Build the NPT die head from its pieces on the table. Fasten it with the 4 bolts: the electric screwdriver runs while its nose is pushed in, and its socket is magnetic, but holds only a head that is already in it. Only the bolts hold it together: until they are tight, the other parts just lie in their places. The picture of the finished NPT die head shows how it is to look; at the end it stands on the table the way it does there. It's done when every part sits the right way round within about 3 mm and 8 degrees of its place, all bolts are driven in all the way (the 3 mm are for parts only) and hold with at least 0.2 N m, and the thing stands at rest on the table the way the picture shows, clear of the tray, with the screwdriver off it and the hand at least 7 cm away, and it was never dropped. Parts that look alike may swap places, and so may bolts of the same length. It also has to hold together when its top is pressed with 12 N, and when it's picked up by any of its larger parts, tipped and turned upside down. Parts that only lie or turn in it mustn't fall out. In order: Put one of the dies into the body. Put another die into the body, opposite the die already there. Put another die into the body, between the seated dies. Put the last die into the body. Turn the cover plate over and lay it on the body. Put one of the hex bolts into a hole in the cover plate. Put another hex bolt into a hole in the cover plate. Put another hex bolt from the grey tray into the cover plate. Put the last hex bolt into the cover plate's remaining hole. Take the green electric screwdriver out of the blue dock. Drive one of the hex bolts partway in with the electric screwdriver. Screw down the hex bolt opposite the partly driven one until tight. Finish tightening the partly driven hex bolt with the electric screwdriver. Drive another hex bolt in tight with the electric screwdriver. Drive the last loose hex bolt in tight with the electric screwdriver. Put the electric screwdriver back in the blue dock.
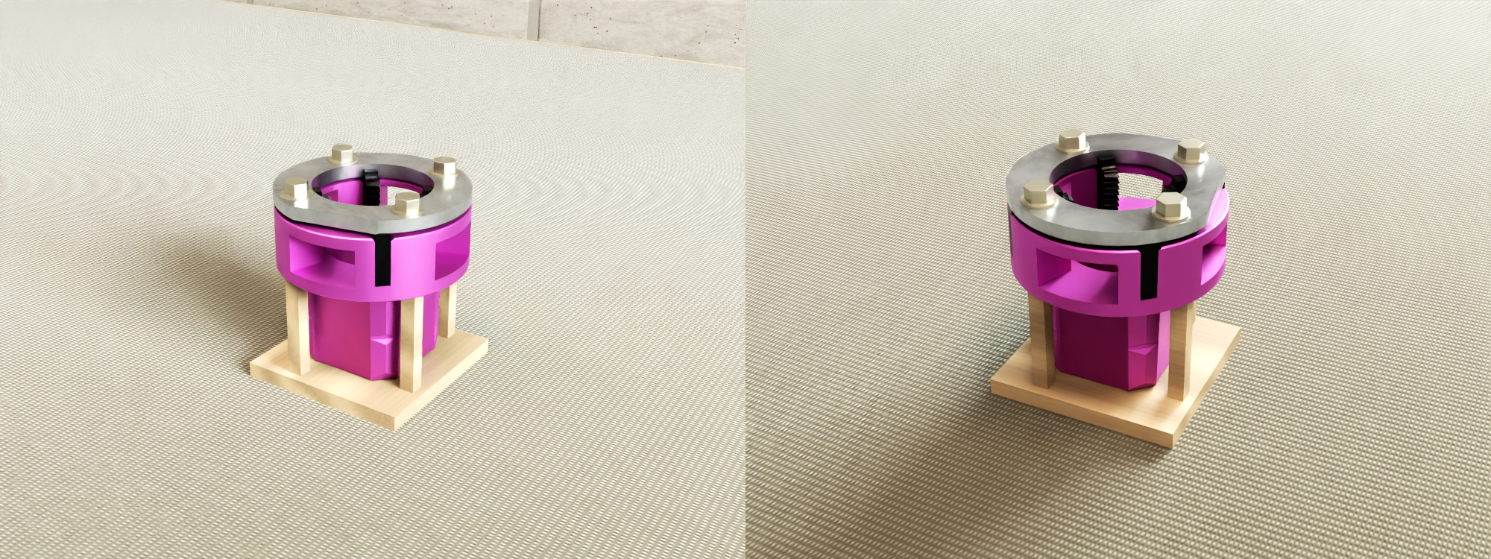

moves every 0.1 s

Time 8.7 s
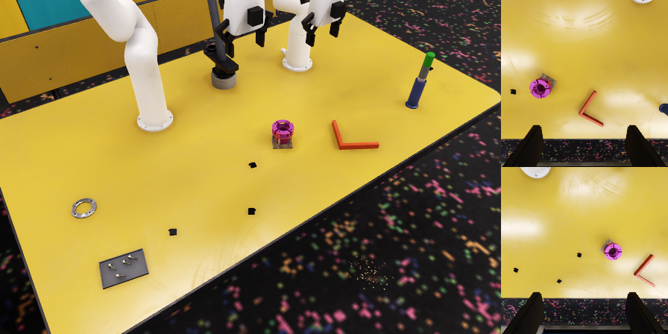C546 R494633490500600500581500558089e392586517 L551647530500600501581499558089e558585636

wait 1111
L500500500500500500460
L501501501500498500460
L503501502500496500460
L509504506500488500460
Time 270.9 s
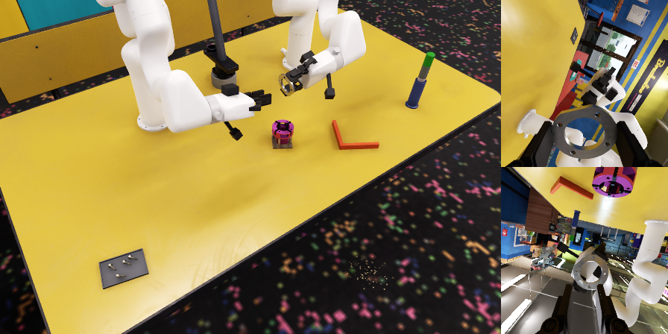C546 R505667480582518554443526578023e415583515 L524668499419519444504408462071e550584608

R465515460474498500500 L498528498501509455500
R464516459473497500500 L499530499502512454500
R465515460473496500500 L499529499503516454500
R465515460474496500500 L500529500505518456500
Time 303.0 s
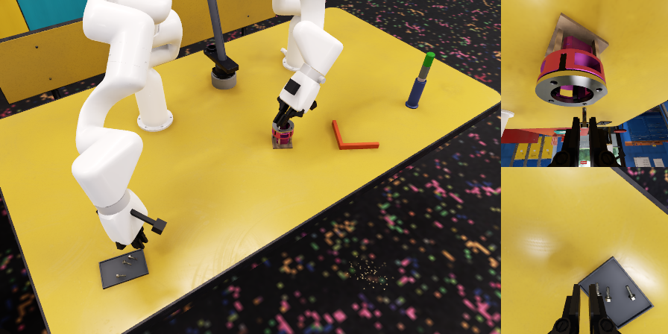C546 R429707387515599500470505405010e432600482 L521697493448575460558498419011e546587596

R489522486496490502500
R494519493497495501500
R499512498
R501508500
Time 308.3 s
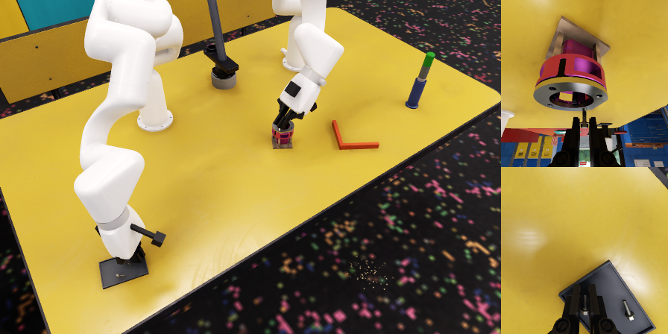C546 R426718383513599498478501402010e433605475 L521698492447576462558500419011e546588594

L500504500
L500504500
L500503500
L500503500
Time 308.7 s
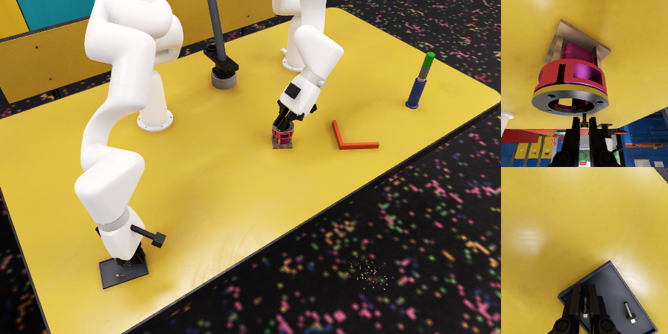C546 R426719383513599498478501402010e433606475 L521700492447576462558500419011e546588593

L500503500
L500502500
L500502500
L500502500
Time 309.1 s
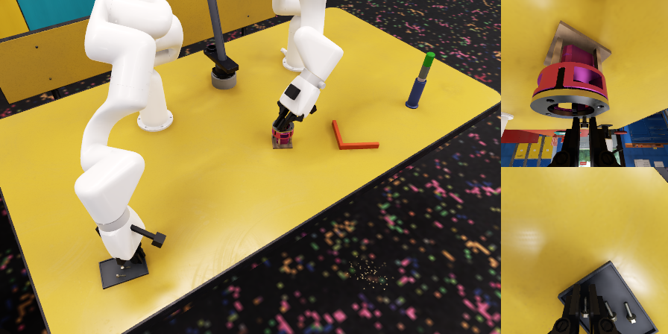C546 R426719384513599498478501402010e433606475 L521701492447576462558500419011e546588593

L500503500
L500504500
hold
L500500500
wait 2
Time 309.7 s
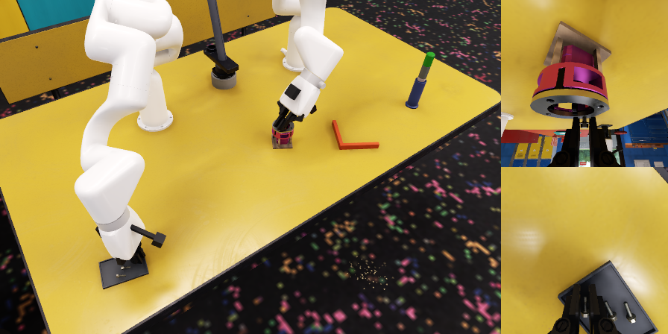C546 R426719383513599498478501402010e433606475 L521701492447576462558500419011e546588593

hold
hold
hold
hold
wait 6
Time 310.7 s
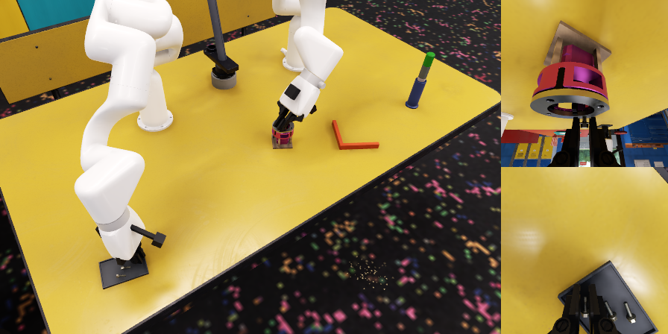C546 R426719383513599498478501402010e433606475 L521701492447576462558500419011e546588593

hold
hold
hold
hold
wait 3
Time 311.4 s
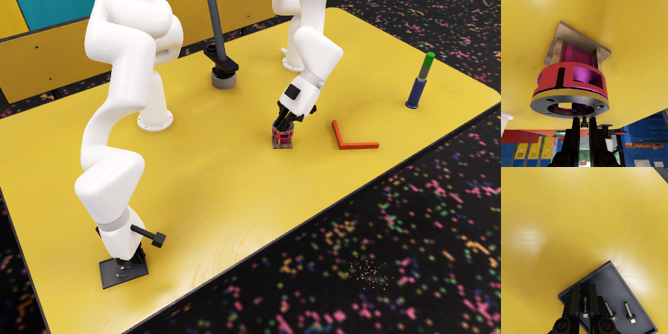C546 R426719383513599498478501402010e433606475 L521701492447576462558500419011e546588593

hold
hold
hold
hold
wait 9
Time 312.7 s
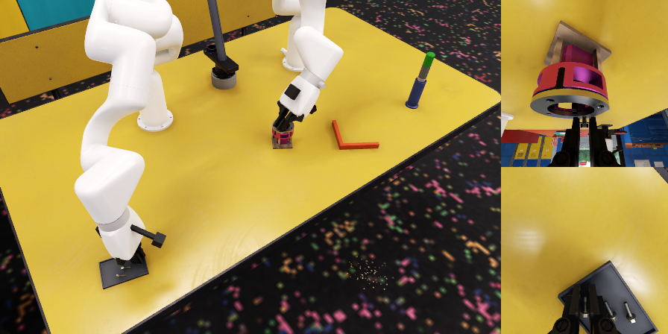C546 R426719383513599498478501402010e433606475 L521701492447576462558500419011e546588593

hold
hold
hold
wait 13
R500500500500500500490 L500500500500500500514
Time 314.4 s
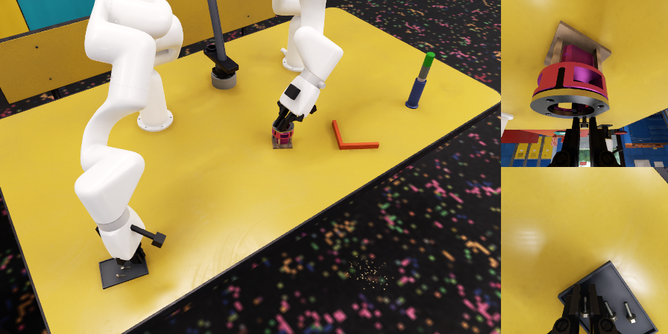C546 R426719383513599498478501402010e433606475 L521701492447576462558500419011e546588593

L500500500500500500508
hold
hold
hold
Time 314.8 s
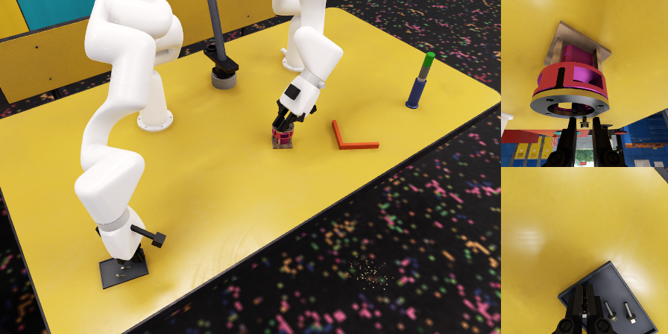C546 R426719383513599498478501402004e433606475 L521701492447576462558500419019e546588593

hold
R500498500 L500498500
R500495500 L500494500
R500487500 L500487500
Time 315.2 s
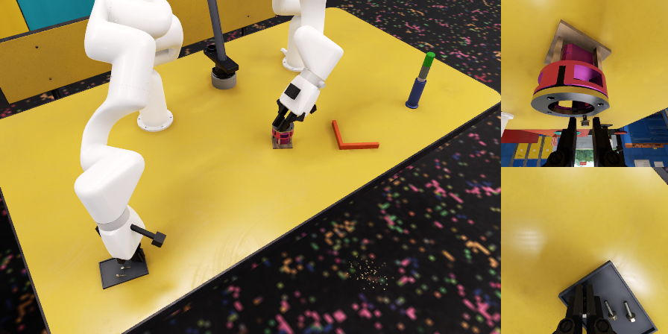C546 R426719384513599497478500402004e433605475 L521700492447576462558500419019e546588593

R500478500 L499479500
R503473504501503499500 L495473498499500501500
R508476510503507498500 L489472496499500502500
R516483521506513497500 L483472494498500503500
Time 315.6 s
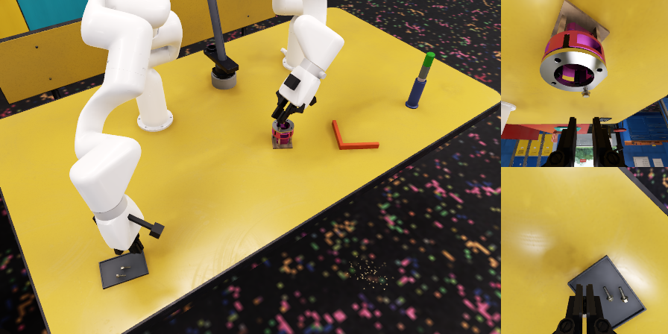C546 R427709385515599498474502404004e431601480 L519690492446575461558500419019e546586599

R525489530508519496500 L478471492497501504500
R530492538510524495500 L480476493
R533492543512527495500 L485483495499500502500
R534491544513527495500 L493491498
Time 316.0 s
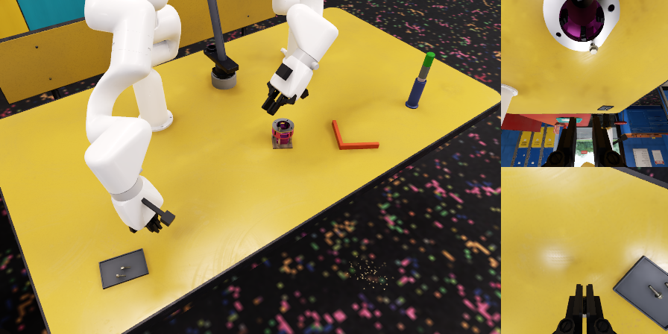C546 R438705400522597505445516418004e431594490 L511681489443571459558500419019e545585603

R534492544514527496500 L497496499499500501500
R534492544514527496500
R534492543515527497500
R535491544516528497500
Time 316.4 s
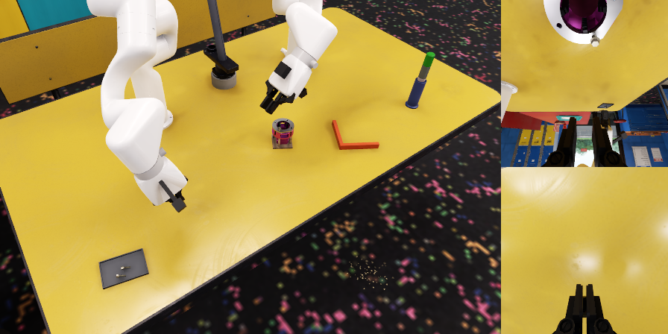C546 R452702418530594514420533449004e427589500 L510679489443571459558499419019e545585603

R535492544516526498500
R535492545517526499500
R535492544517525500500
R535492545518526500500
